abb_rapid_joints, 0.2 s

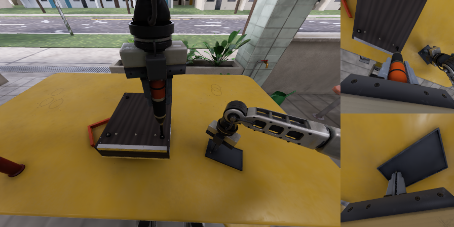R joints 56 52 -75 112 -108 85 102, 371 -197 16, -7 7 -99, -70 -71 0, 2. L joints 123 21 -96 106 -59 88 -88, 346 29 306, 1 0 -100, 16 -99 0, 34. Torso joints 367. Base. Head 0 45. Camera 121 0 482, 71 0 -71, 0 -100 0
T_ROB_R: MoveAbsJ [55.6,51.8,-74.9,111.5,-108.4,84.8,101.8], vmax, fine, tool0;
T_ROB_R: g_MoveTo 1.8;
T_ROB_L: MoveAbsJ [122.9,21.5,-95.7,106.0,-59.2,88.4,-88.1], vmax, fine, tool0;
T_ROB_L: g_MoveTo 33.9;
Set_torso [366.8];
Set_base [0.0,0.0,0.0];
Set_head [0.0,45.1];

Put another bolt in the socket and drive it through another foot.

T_ROB_R: MoveAbsJ [55.4,51.7,-75.0,111.3,-108.4,84.6,101.7], vmax, fine, tool0;
T_ROB_R: g_MoveTo 0.0;
T_ROB_L: MoveAbsJ [122.7,21.5,-95.8,106.2,-59.4,88.2,-88.0], vmax, fine, tool0;
T_ROB_L: g_MoveTo 23.8;
Set_base [0.1,0.0,0.0];
Set_head [0.2,45.1];
